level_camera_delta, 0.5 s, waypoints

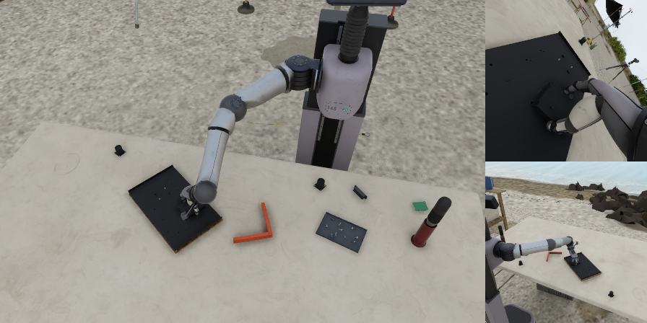R -195 1098 746, 1 100 1, -62 0 78, 54, tips 12 6 105, 20 73 106, 6 73 105, -9 36 47. Base. Camera 1125, -1 76 65, 100 1 0

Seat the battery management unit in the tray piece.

R499500501500500500507t500496500i500503500m500503500r500500500 B500500500
